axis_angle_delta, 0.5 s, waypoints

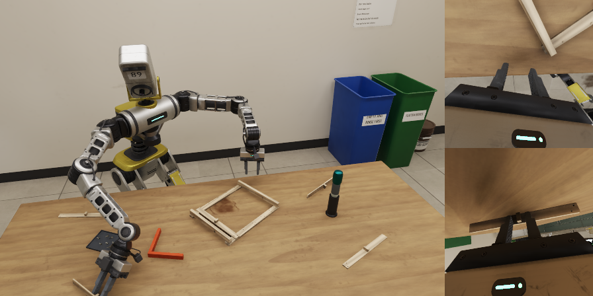R 513 -610 19, 9 -74 -66, 99 12 0, 27. L 517 209 57, 0 0 -100, -82 -57 0, 43. Base. Camera 1277 -830 931, -58 64 -50, 75 66 -4

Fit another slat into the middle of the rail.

right position: 0.0 0.0 0.2; rotation: 0.92 -0.06 0.38 0.1; gripper: 0.0
base: 0.0 0.0 0.0
